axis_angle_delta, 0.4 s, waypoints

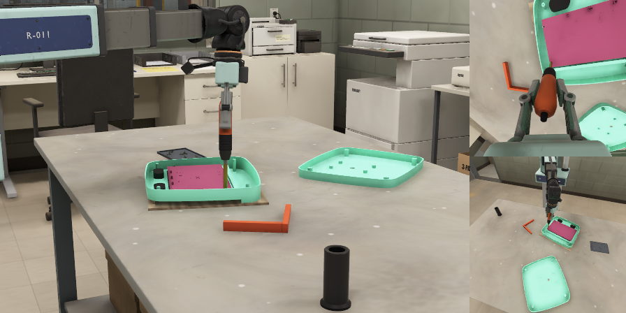R 663 171 186, -11 -13 -99, 43 89 -16, 31. Base. Camera 56 -1239 473, 40 89 -23, 91 -41 -1

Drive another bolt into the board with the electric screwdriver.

position: 0.3 0.5 -0.4; rotation: -0.59 0.80 0.02 1.5; gripper: 2.0
base: 0.0 0.0 0.0
